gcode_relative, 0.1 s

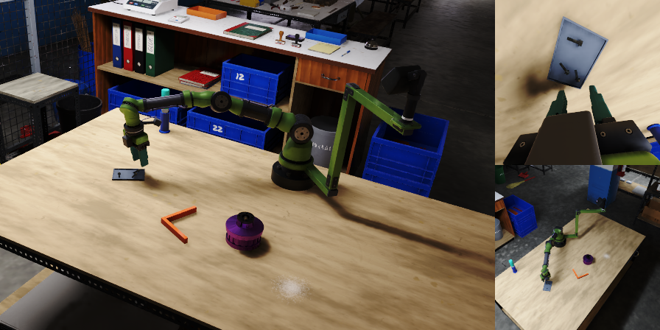R 556 -162 54, -17 -6 -98, 36 -93 -1, 44. Camera 853 1462 948, -36 -80 -47, -93 36 10

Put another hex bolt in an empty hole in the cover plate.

G91 G1 X0.3 Y0.8 Z-3.7
